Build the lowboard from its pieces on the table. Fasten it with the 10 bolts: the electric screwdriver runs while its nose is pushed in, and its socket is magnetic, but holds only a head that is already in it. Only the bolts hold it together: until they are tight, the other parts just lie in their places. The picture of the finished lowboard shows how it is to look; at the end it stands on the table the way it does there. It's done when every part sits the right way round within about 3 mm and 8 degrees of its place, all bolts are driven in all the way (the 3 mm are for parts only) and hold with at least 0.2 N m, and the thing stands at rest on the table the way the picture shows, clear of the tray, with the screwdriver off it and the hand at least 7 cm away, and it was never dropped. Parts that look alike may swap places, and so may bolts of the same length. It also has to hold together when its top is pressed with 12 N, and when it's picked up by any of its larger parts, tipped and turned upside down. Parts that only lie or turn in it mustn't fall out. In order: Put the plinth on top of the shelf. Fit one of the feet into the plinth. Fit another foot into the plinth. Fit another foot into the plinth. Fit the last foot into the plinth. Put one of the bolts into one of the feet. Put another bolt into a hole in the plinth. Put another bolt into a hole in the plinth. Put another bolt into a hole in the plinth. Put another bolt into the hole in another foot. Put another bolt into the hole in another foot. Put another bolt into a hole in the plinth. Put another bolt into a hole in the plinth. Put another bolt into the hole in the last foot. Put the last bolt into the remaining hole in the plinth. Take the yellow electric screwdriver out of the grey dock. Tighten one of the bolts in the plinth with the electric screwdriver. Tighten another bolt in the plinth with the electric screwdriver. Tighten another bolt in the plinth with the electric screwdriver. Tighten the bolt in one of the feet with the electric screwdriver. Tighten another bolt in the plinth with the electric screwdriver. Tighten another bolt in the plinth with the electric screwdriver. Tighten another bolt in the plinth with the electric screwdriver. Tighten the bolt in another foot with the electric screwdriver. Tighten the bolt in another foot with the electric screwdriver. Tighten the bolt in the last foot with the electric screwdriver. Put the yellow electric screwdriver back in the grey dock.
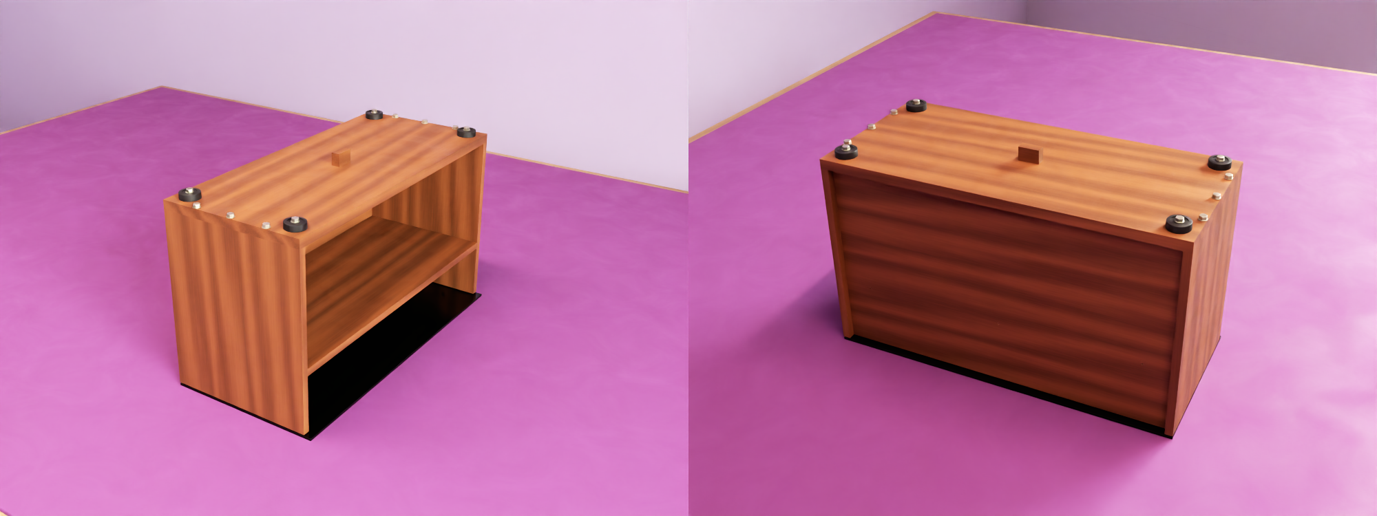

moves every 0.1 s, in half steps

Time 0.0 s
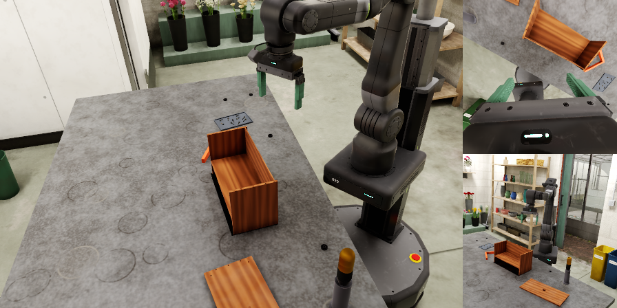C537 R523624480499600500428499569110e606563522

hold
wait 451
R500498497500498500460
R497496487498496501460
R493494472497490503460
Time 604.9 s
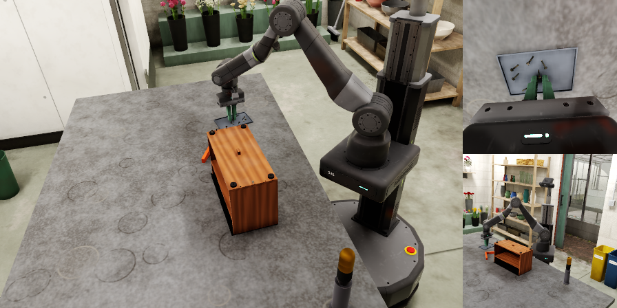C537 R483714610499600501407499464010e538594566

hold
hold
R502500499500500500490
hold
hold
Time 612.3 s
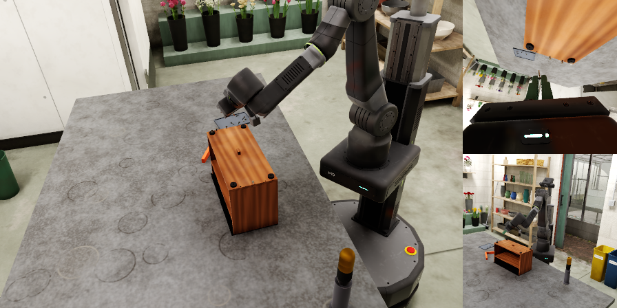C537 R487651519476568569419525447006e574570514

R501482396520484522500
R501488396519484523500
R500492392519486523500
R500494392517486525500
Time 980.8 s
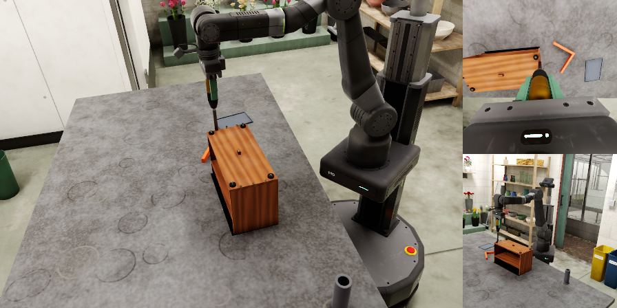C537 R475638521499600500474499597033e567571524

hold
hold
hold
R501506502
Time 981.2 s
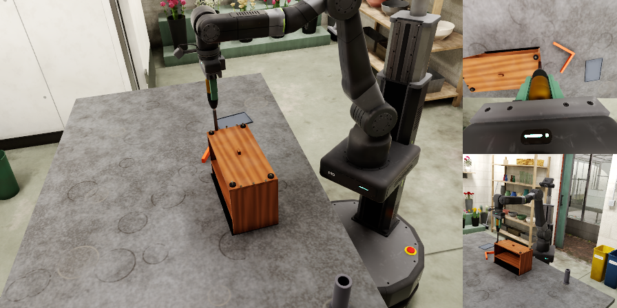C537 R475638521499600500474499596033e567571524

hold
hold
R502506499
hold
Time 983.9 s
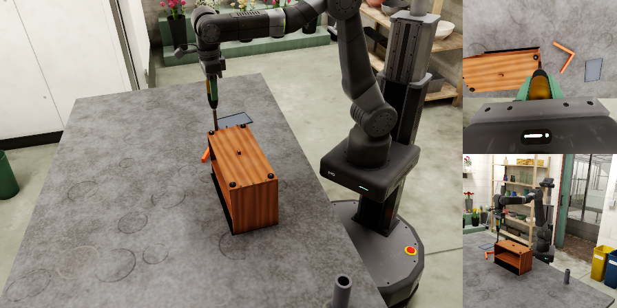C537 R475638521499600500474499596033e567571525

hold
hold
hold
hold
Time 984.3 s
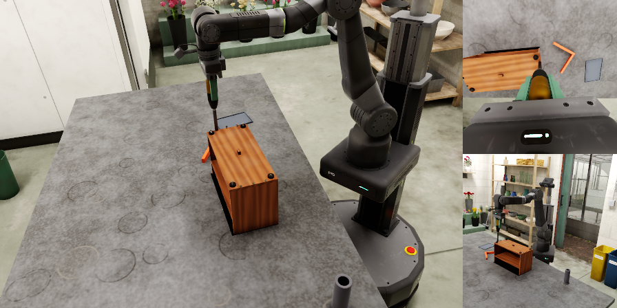C537 R475638521499600500474499597033e567571525

hold
hold
hold
R502502499
R503494500
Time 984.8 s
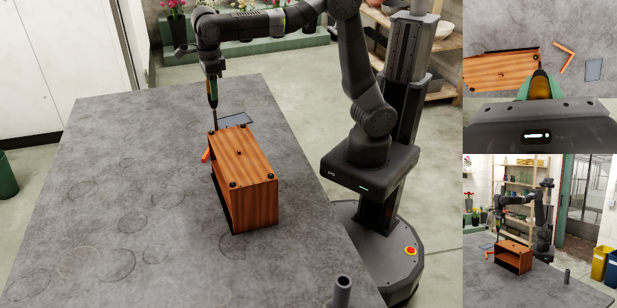C537 R475638521499600500474499597033e567571525

R503484500
R501474502
R501472502
hold
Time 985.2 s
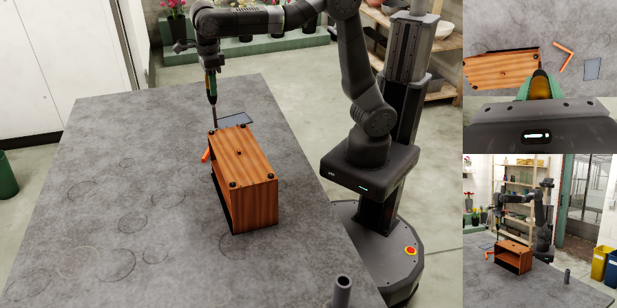C537 R474634521499600500474500597033e567571525

hold
hold
hold
hold
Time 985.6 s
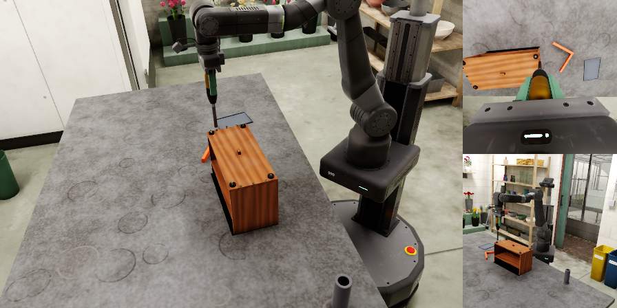C537 R474634521499600500474500597033e567571525

hold
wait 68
R504496499
R511494501
R522494505
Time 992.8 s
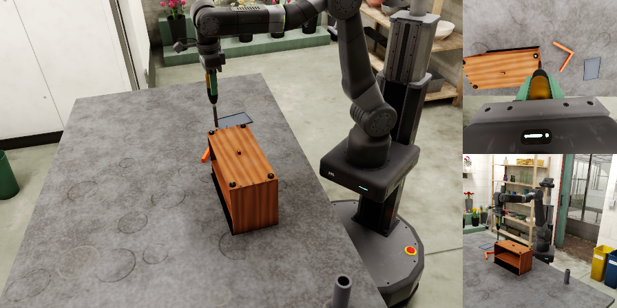C537 R476634522499600500474500597033e568570525

R535498508
R542500510
R533502509
R521502506
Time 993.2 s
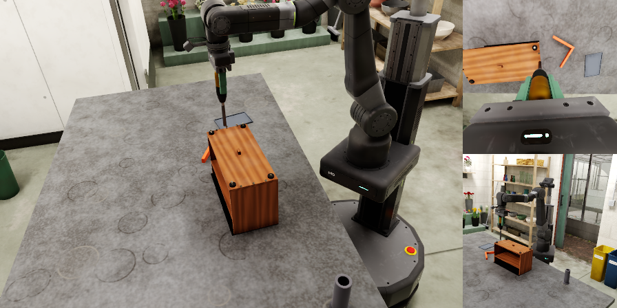C537 R482635524499600500474500597033e574568526

R510502502
R506498501
hold
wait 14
R503498497
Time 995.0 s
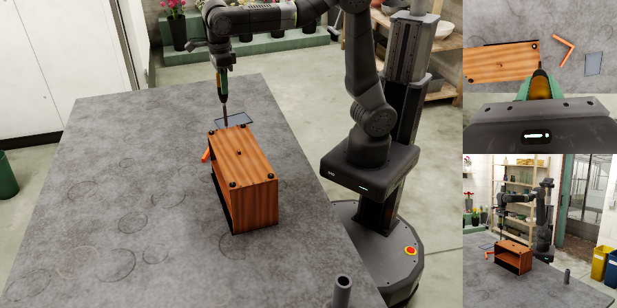C537 R483635524499600500474500597033e575568527

R503500497
R503500497
hold
R504498499
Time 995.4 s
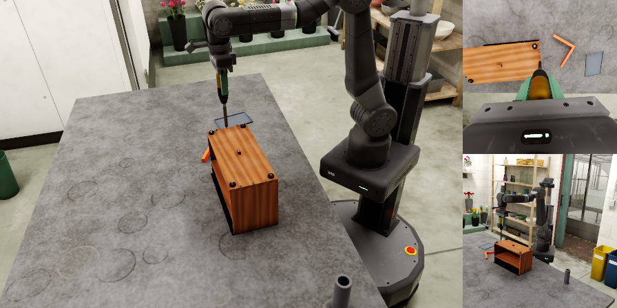C537 R483635523499600500474500597033e575568527

R504500499
R503502497
R502504499
R502506499
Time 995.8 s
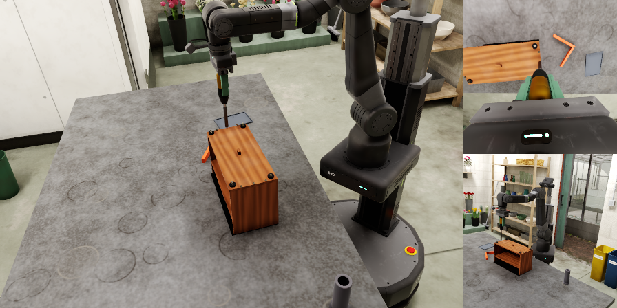C537 R483636523499600501474499597033e575568526

R500508500
R502508499
R502510499
hold
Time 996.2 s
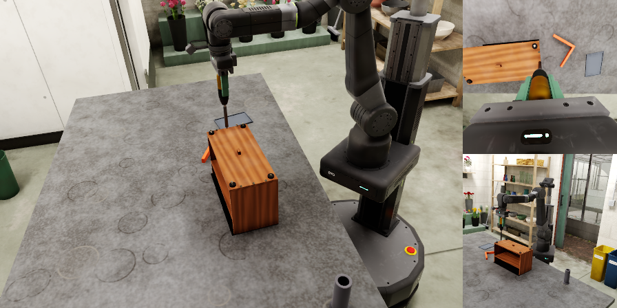C537 R483637523499600501474499597033e575568526

hold
R500508497
hold
hold
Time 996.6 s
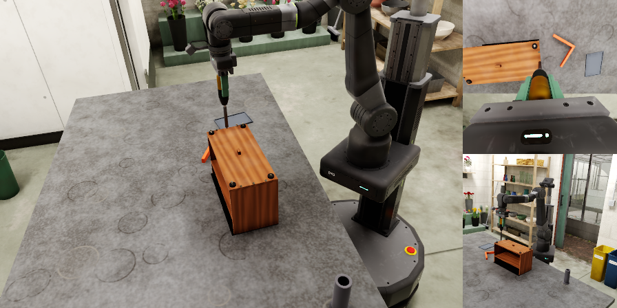C537 R483637523499600501474499596033e575568526

hold
hold
hold
hold
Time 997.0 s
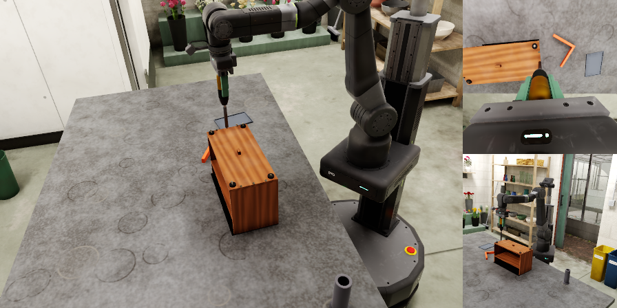C537 R483637523499600501474499596033e575568526

hold
hold
hold
hold
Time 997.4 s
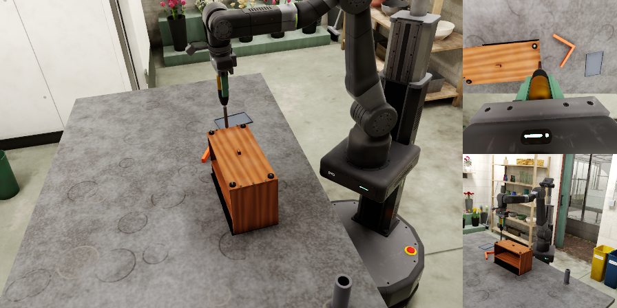C537 R483637523499600501474499596033e575568526

hold
hold
hold
hold
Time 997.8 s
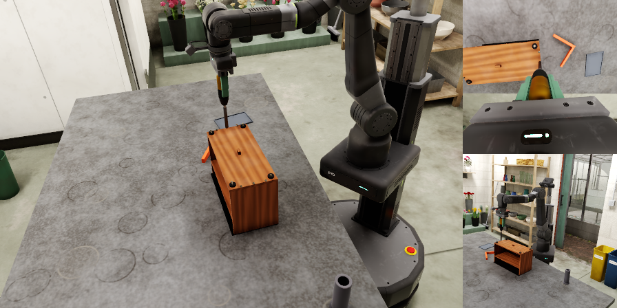C537 R483637523499600501474499596033e575568526

hold
hold
hold
R502506499
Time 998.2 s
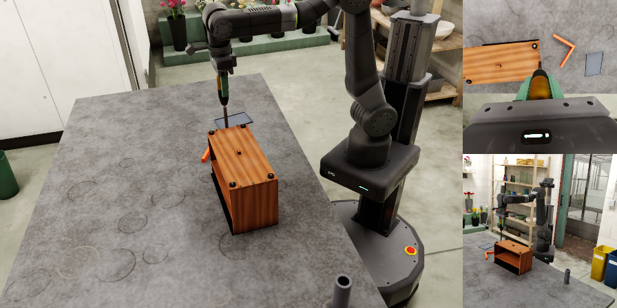C537 R483637523499600501474499596033e575568526

R503508500
R503508500
hold
hold
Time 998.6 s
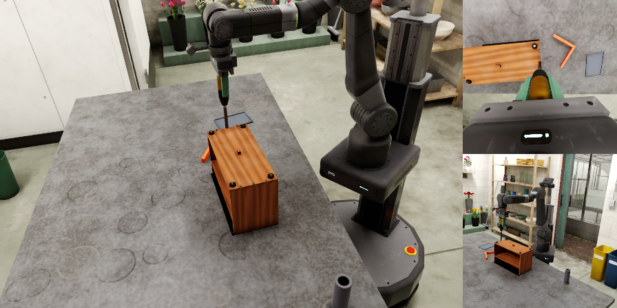C537 R483637523499600500474499596033e575568526

R503508500
hold
hold
R502506499
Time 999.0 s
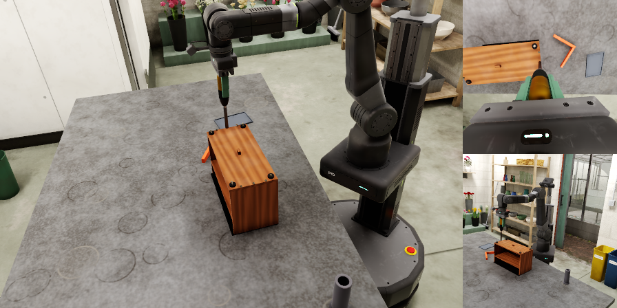C537 R483637524498600500474499596033e576568527

hold
hold
hold
hold
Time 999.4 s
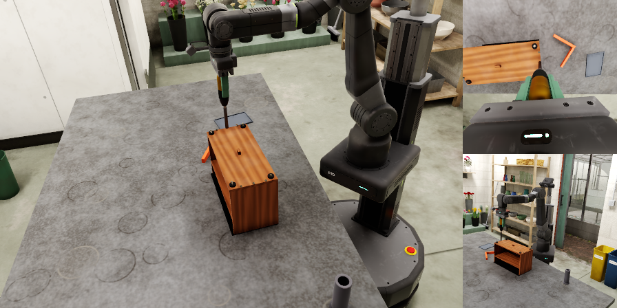C537 R483637523499600500474499596033e575568526

R503508497
hold
hold
hold
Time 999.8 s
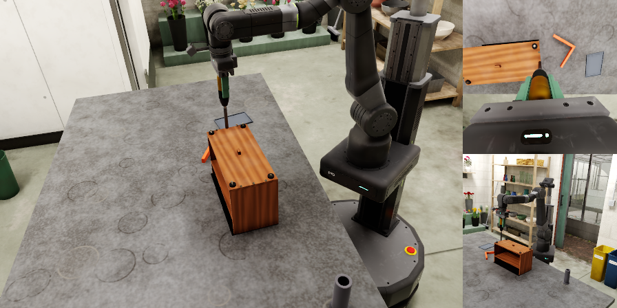C537 R483638523498600501474499596033e576568526

hold
hold
hold
hold
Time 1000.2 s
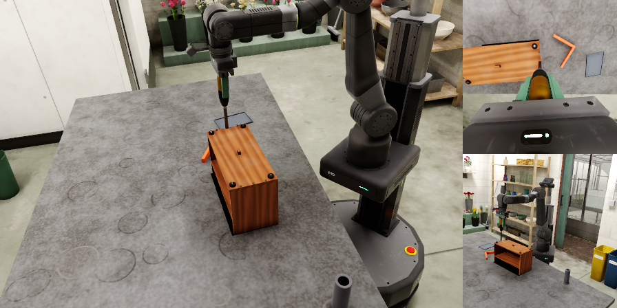C537 R483638523498600501474499596033e576568526

R503506500
hold
R502506499
hold
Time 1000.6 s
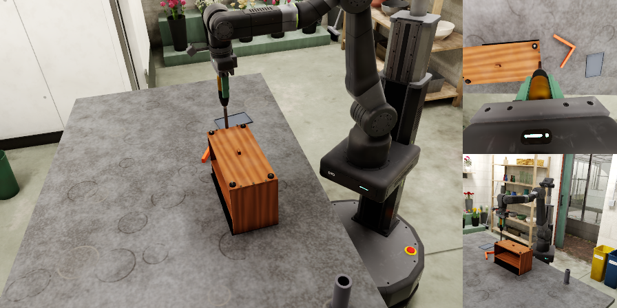C537 R483638523499600500473499596033e576568527

hold
hold
hold
hold
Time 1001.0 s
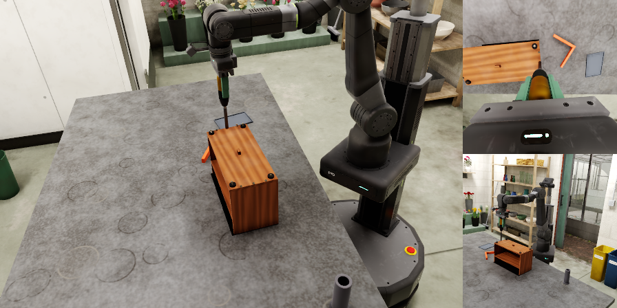C537 R483638523499600501474499596033e575568526

R502508499
hold
hold
R502508499
hold
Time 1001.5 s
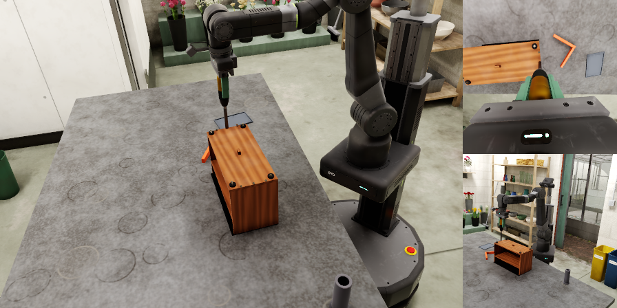C537 R483638523499600500474499596033e575568526

hold
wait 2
R502508499
hold
hold
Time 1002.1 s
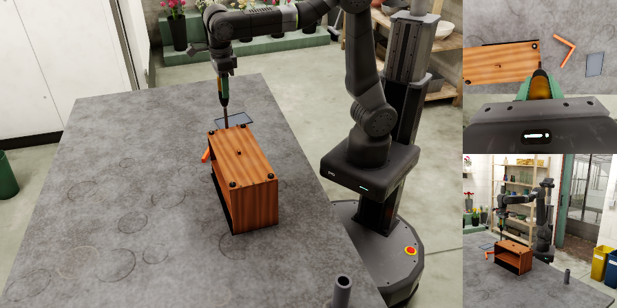C537 R483638523499600500474499596033e575568526

hold
hold
hold
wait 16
R502506499
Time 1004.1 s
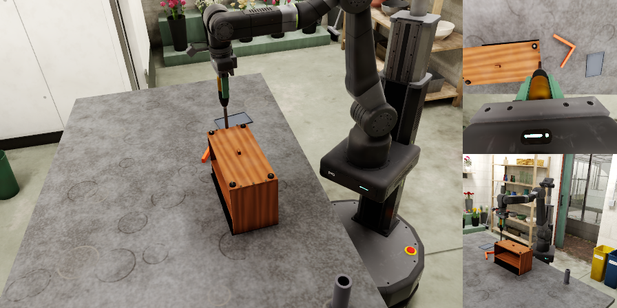C537 R483638523499600500474499596033e575568526

R502498499
R500488497
R502478499
R502470499
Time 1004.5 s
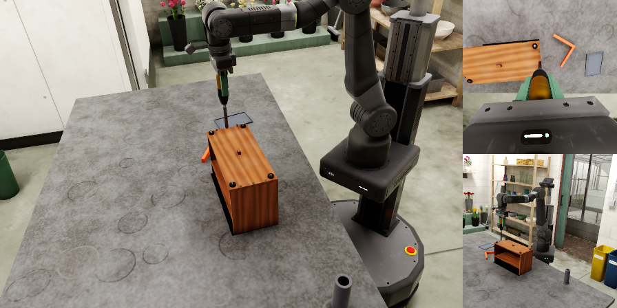C537 R483635523499600500474499596033e575568526

R503476500
hold
hold
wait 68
R508498501
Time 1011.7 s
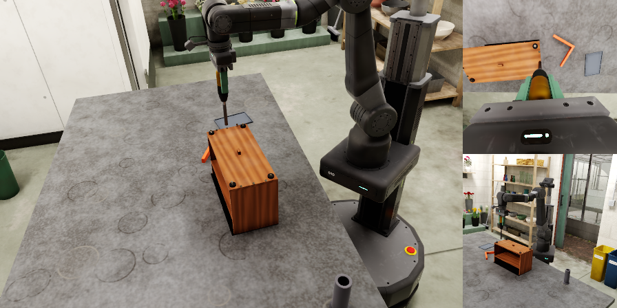C537 R483634523499600500474500597033e576568527

R518498503
R532496508
R540496511
R537498511
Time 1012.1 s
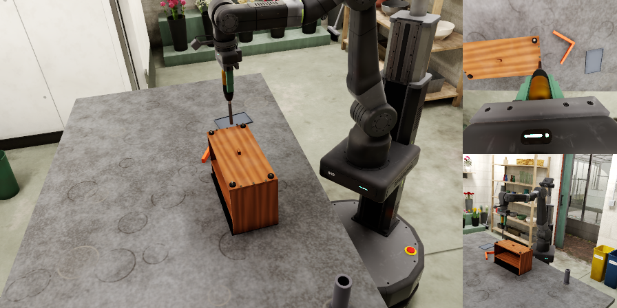C537 R489634525499600500474500597033e581566528

R526502507
R515502503
hold
hold
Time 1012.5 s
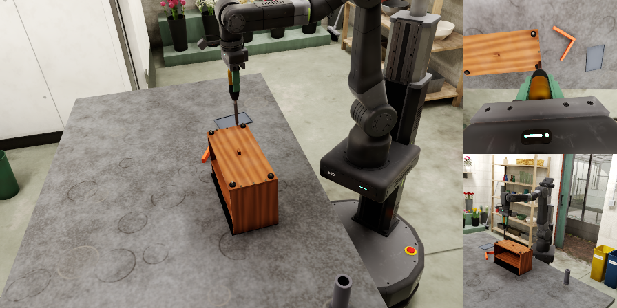C537 R492634526499600500474500597033e584565529

hold
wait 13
R503498500
R503502500
hold
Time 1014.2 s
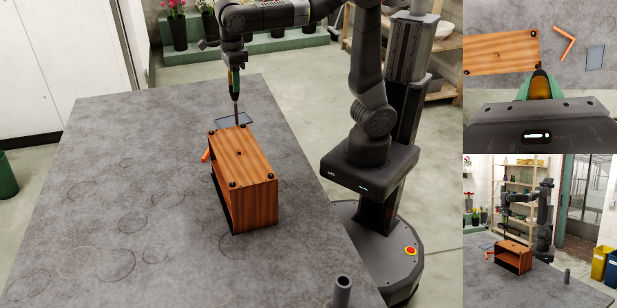C537 R492635526499600500474500597033e584565529

R501502502
hold
R503500500
R503500497
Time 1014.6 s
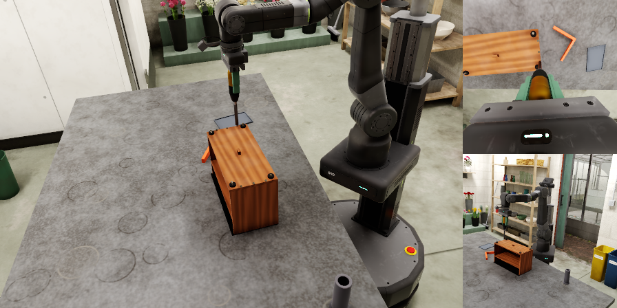C537 R492636526499600500474500597033e584565529

R504502499
R503504500
R503508500
R500508500
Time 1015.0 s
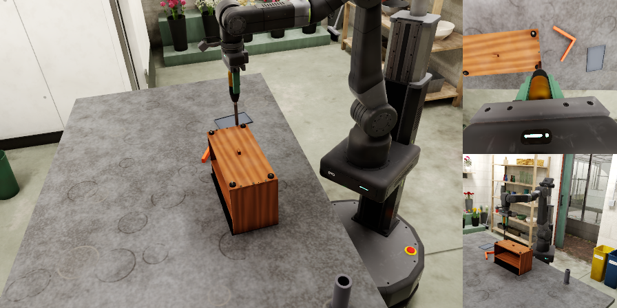C537 R492636526498600500474500597033e584565529

R500508500
hold
hold
R503508500
